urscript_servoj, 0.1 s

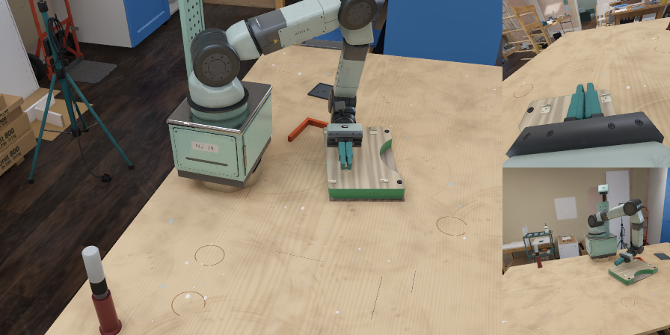R joints -29 69 13 116 -74 83 7, 340 11 853, 27 -91 -31, -96 -28 0, 6. Camera 557 -1236 1749, -30 76 -58, 94 34 -5
servoj([-0.4990, 1.1958, 0.2342, 2.0196, -1.2905, 1.4497, 0.1220])
rq_move(238)

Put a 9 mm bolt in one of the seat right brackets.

servoj([-0.4904, 1.2000, 0.2433, 2.0292, -1.2977, 1.4553, 0.1362])
rq_move(255)
